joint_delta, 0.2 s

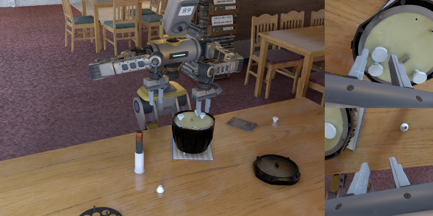R joints 93 65 -75 118 100 -105 49, 372 -270 243, 0 0 -100, 9 -100 0, 39. L joints 90 -2 -81 68 86 -98 73, 468 -65 193, 0 0 -100, 6 -100 0, 40. Torso joints 366. Base. Camera 1805 -1008 991, -79 43 -44, 46 89 2

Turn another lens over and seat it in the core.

R500499500500500500501500 L514530517539514477511500 B500500500
